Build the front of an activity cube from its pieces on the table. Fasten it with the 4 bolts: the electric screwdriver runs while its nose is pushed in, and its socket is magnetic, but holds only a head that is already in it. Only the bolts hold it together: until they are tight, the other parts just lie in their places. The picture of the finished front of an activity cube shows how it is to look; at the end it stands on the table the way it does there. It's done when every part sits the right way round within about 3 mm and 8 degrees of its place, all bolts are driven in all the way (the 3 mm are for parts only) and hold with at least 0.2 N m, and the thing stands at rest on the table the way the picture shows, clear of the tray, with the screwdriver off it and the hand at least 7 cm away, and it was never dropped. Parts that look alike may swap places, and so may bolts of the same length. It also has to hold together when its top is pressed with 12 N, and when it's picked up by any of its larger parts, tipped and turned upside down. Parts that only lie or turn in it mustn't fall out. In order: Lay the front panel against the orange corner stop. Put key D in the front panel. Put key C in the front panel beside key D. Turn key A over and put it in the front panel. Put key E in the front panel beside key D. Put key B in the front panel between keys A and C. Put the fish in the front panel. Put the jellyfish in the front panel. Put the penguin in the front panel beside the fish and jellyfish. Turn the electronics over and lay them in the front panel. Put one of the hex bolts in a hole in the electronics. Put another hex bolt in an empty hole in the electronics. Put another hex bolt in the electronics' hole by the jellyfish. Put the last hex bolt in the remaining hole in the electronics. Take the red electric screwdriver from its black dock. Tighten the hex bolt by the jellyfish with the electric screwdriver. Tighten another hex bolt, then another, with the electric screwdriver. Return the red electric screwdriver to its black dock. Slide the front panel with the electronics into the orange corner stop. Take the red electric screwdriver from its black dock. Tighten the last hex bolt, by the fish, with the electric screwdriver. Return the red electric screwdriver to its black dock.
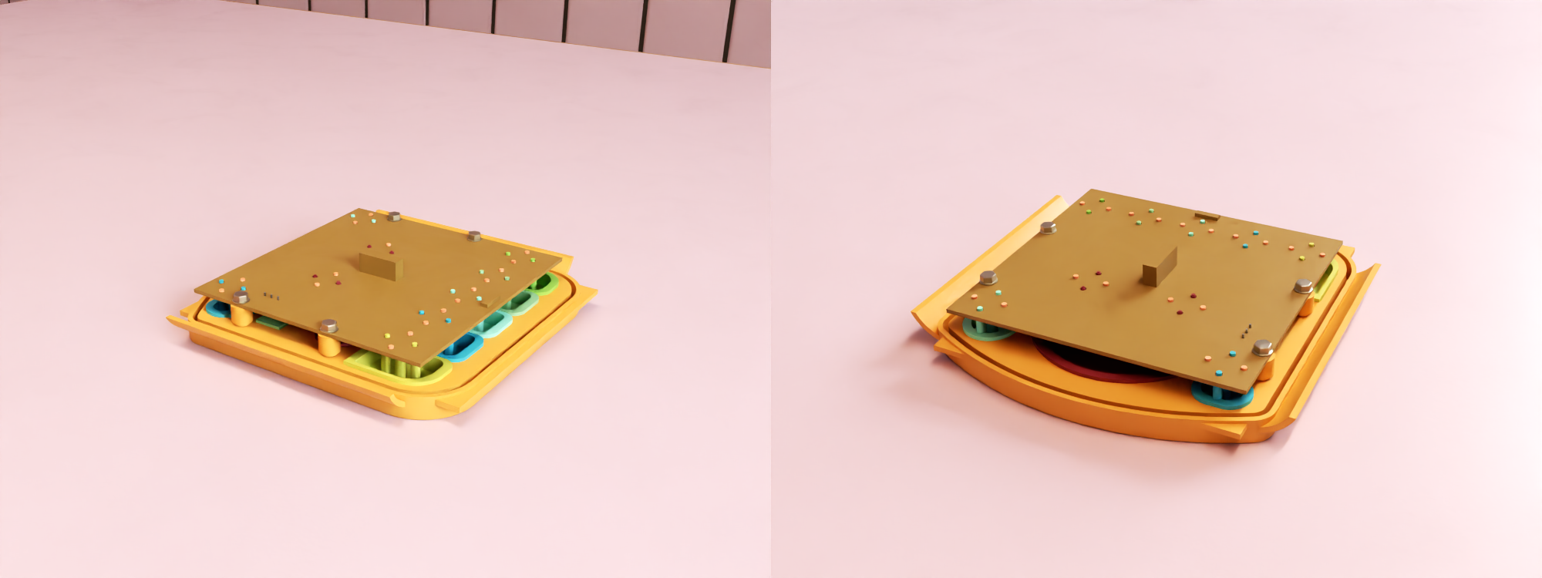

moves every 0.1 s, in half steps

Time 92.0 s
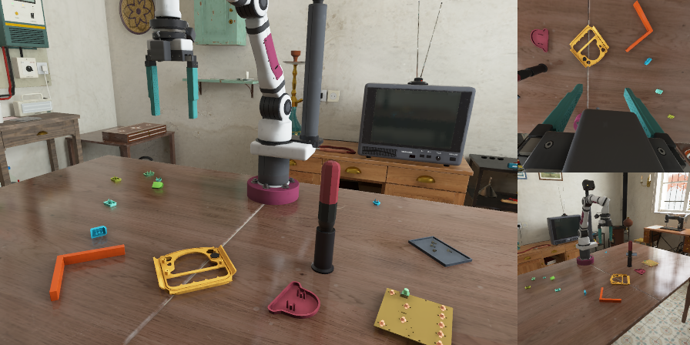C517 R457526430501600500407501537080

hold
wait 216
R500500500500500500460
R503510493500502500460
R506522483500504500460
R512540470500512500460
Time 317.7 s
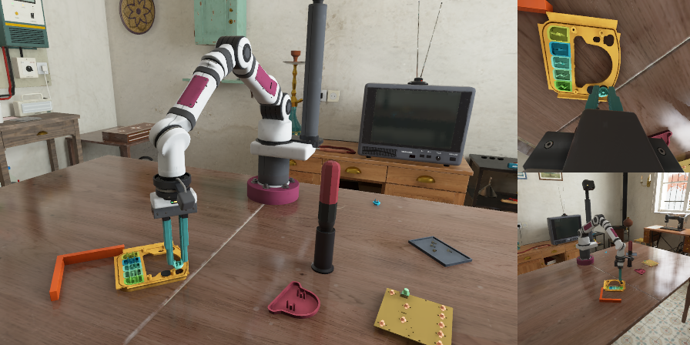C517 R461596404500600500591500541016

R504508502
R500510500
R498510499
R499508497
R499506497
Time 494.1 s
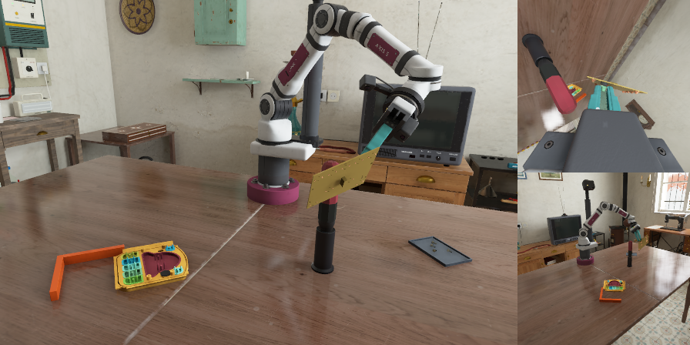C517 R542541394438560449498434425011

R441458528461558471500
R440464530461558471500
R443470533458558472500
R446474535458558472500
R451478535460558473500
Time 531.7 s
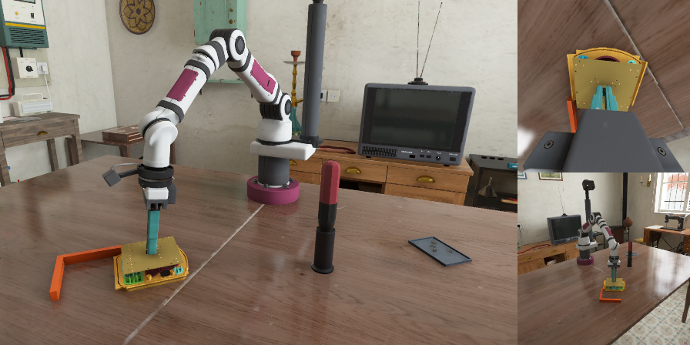C517 R447594409489599496540500408005

R503512499
R503510499
R500508500
R500508500
R502508501
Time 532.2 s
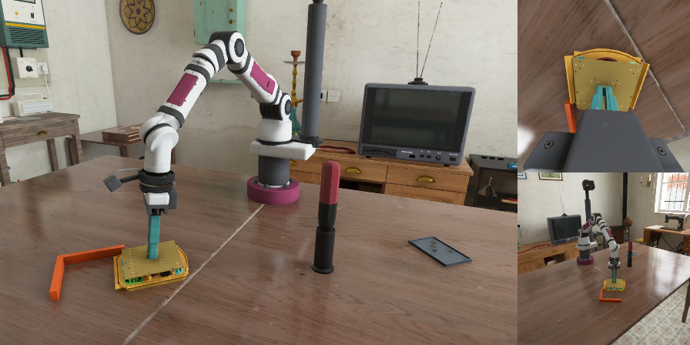C517 R447596409489599496540500408005

R500506500
R500504500502498501500
hold
R502504501500498500500
R503504503500502500500
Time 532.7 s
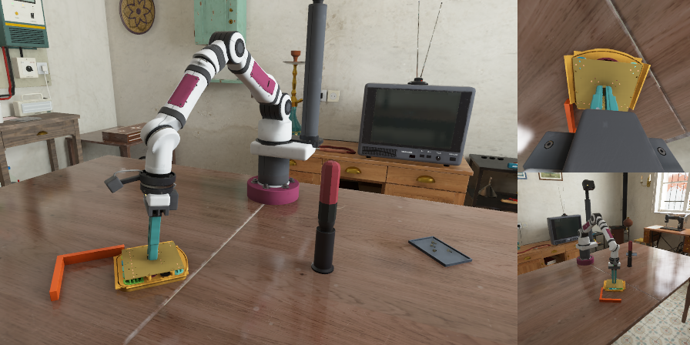C517 R447596409488599496541501409005

R500504504501504498500
R498502504501502498500
R497502501501498498500
R498502499502496501500
R500502500
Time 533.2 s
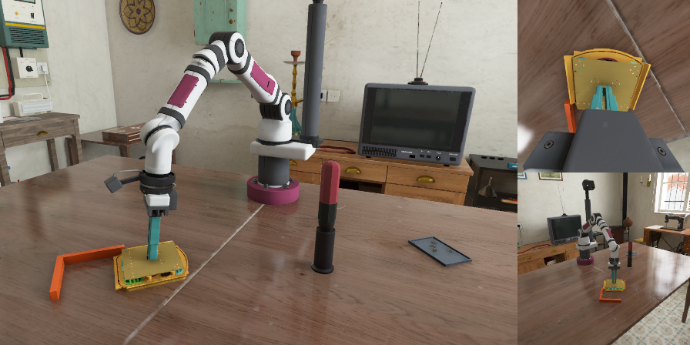C517 R447597409488599496541501409005

R502502501500502500500
R504502502499504497500
hold
R499502502500498500500
R496500500
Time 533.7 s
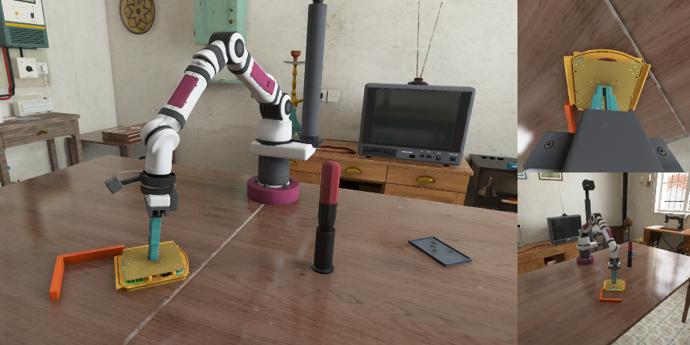C517 R447597409489599496540500408005

hold
R496502498502502501500
R499502497502504501500
R501502498499502502500
R503502499497498501500
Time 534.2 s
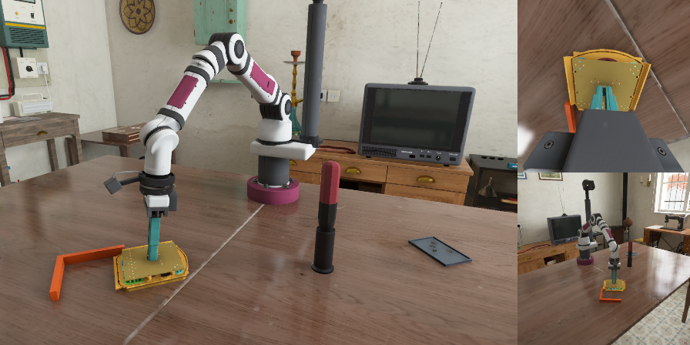C517 R447597409489599496540501408005

R502502501499496502500
R501504503500496500500
R499504502500500500500
hold
hold
R500502500
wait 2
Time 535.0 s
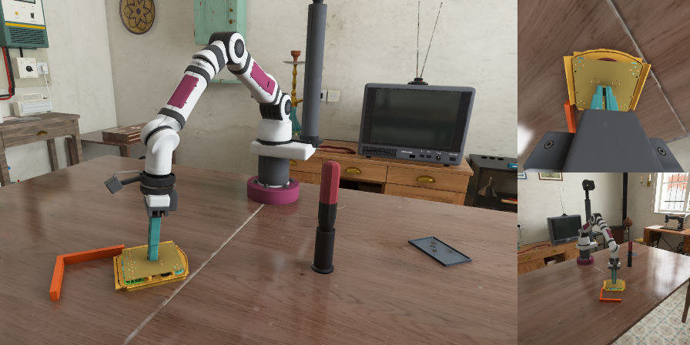C517 R447597409489599496540501409005

hold
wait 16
R495502497
R487502494
R479500488
R472500485500502500500
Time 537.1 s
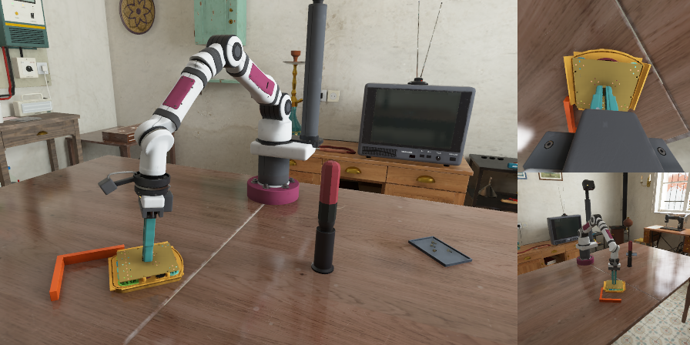C517 R444597408489599496540501409005

R466500482
R465500481
R465502480
R465502481
R464502483
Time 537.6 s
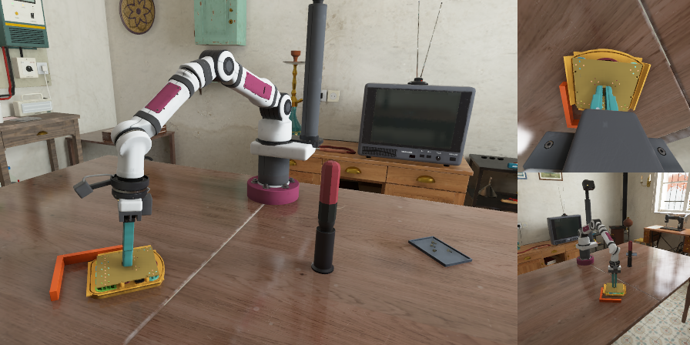C517 R435597403489599496540501408005

R464502483
R466502484
R466500484
R471500487
R479498493
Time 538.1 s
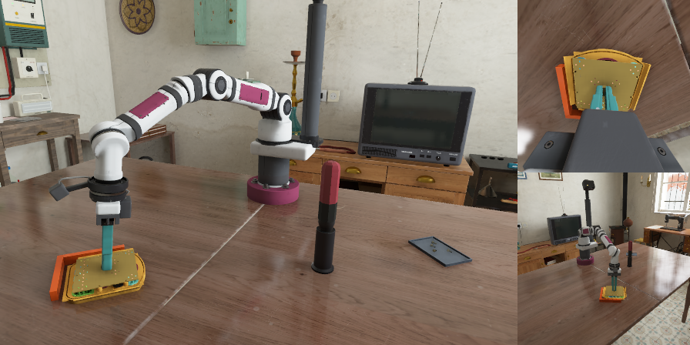C517 R427597400489599496540501408005

R486498496
R490500498
R496500500
R497500501500500500514
R498500499500500500509
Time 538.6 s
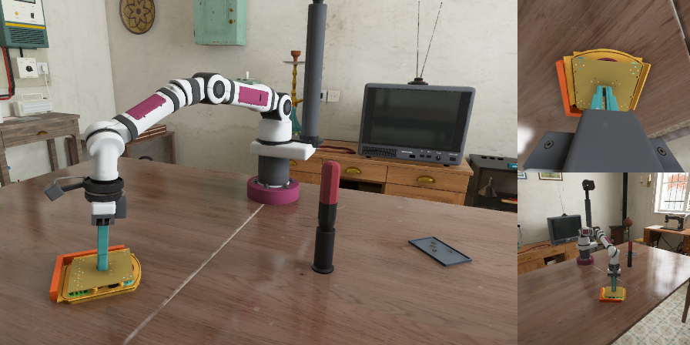C517 R425597400489599496540501408005

hold
R500500500
hold
hold
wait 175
R500498500
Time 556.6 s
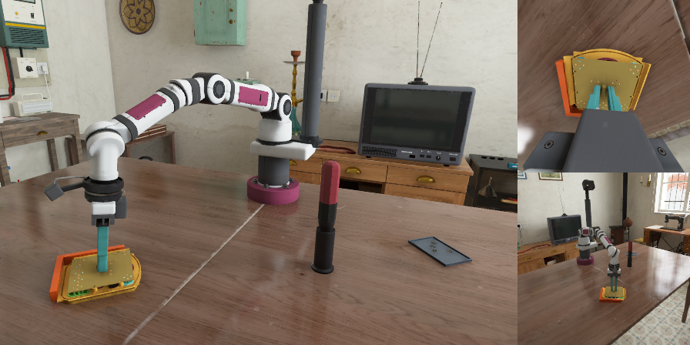C517 R425597400489599496540501408014

R500482500
R504464500500498500500
R524448509502494501500
R548440520503490499500
R572442529503488499500
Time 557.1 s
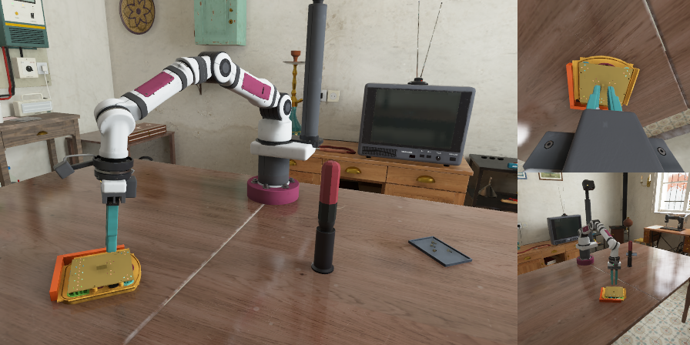C517 R430587401489599496543501410014

R590448533503488499500
R598458536503486497500
R601466540504486495500
R602470541504486495500
R604472542503484497500
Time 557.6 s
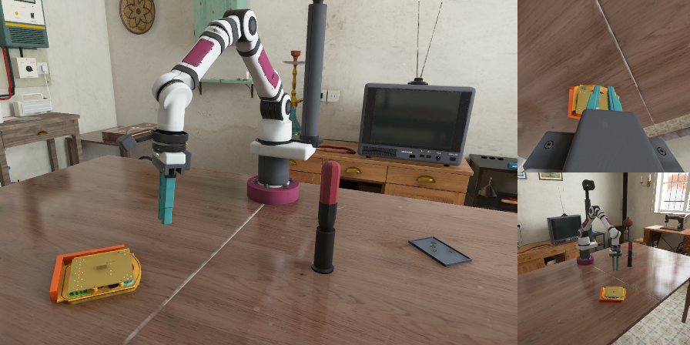C517 R454576410490599496554502416014

R607474541505484498500
R610474538506484496500
R609476535504484495500
R607480534504482495500
R608484533504482495500
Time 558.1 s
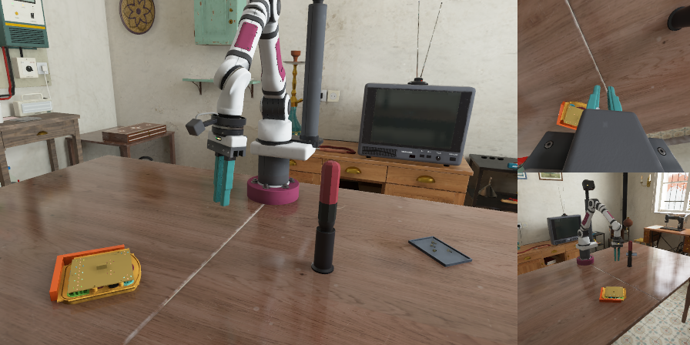C517 R485569420491600497567504426014

R609484531504482495500
R612486530504480495500
R613488528504480495500
R611490527504480495500
R610490524504480495500
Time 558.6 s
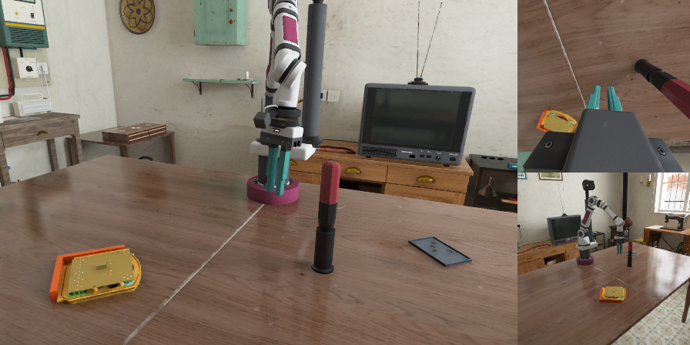C517 R510566426493600498578504438014

R610492524503480495500
R610496524503480495500
R613500524503480495500
R615504523504482495500
R616508521503482495500
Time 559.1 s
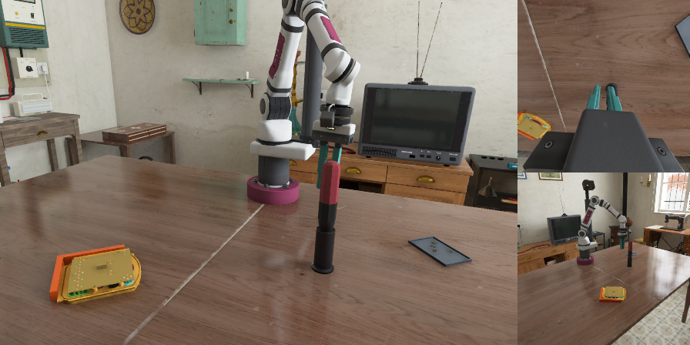C517 R542565432494600499589504454014

R619510520503480495500
R617514519503480495500
R614520520503482495500
R613522517503482495500
R614520515503484495500
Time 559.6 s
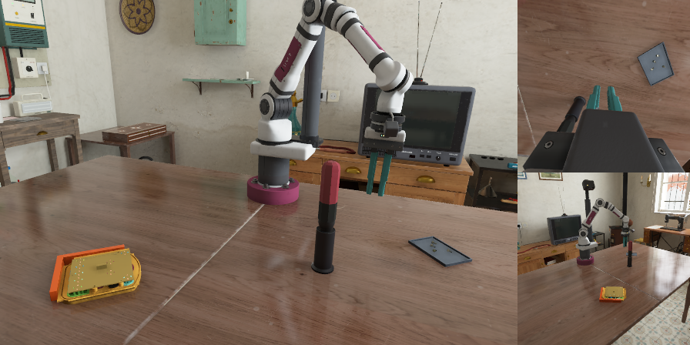C517 R571569436496600500595504470014

R615522514503484495500
R616528512501484494500
R612534510500484496500
R607540508500486496500
R597550505501486494500
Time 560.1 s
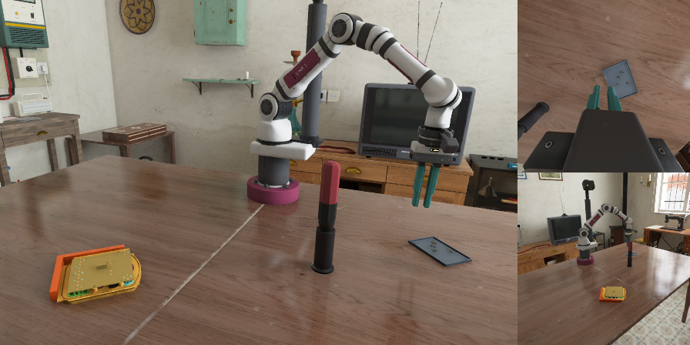C517 R599578438498600500598502483014

R583556501501488494500
R555552501500492496500
R529544500499494497500
R511528501
hold
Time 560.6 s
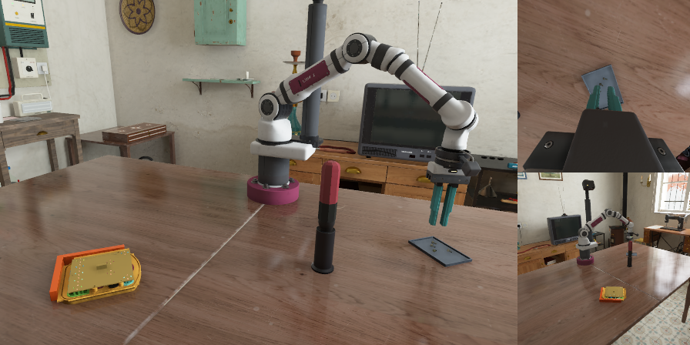C517 R609588438499600500599501489014

hold
hold
hold
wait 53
R499500497500504500500
R497502492501516498500
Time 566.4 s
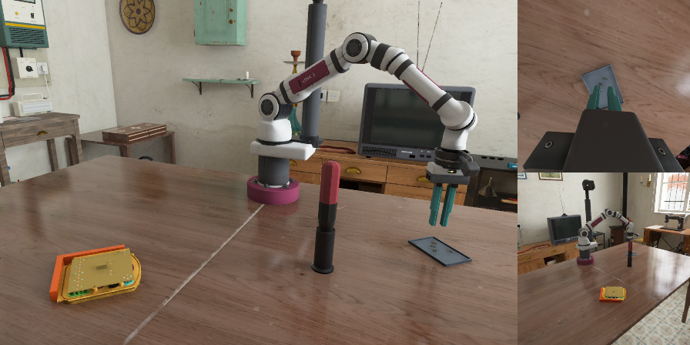C517 R609588438500600500599500486014

R497504488501534498500
R497508483500552500500
R495508482500566500500
R495510482500574500500
R495510482500574500500
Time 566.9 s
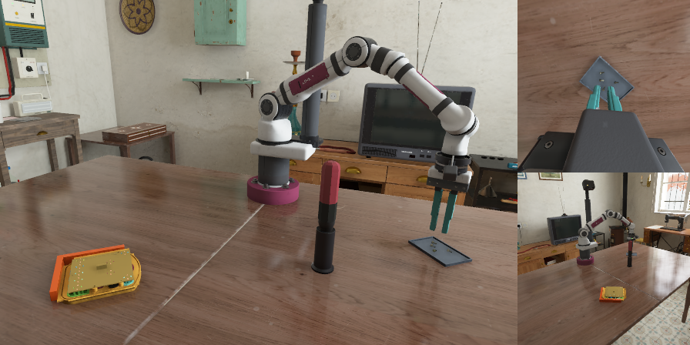C517 R608591433500600500578500437014

R495508482500572500500
R494510484500562500500
R494518489500542500500
R494522493500520500500
R497514497500508500500
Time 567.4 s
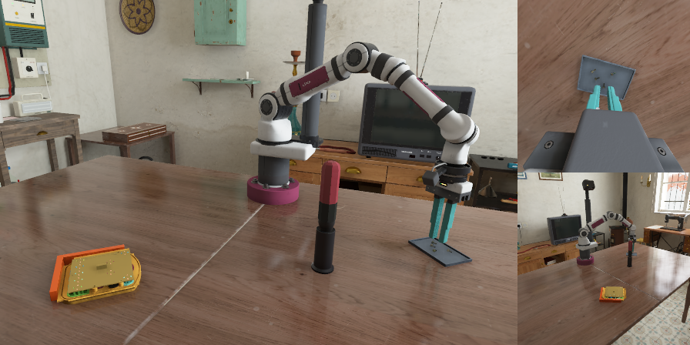C517 R606595430500600500548501412014

hold
hold
hold
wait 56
R498504499
R495512497500498500500
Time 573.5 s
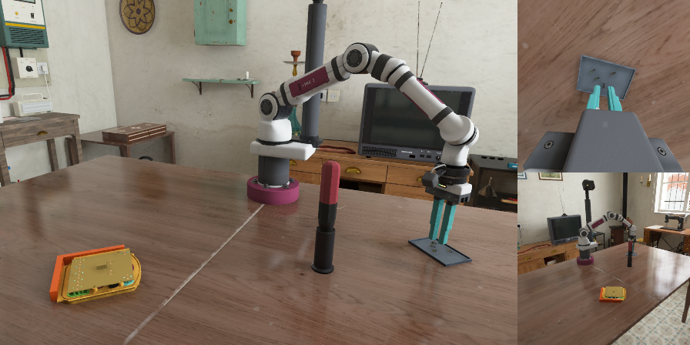C517 R606595430500600500548500412014

R491522496500496500500
R489528495500496500500
R492526494
R495518496
R499512497
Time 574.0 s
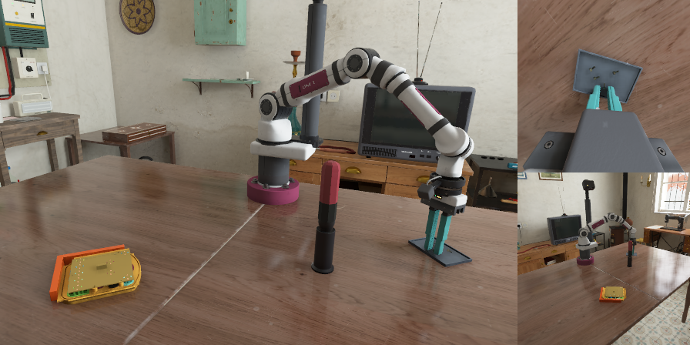C517 R604601429500600501550501413014

hold
hold
R500500500500498500486
hold
hold
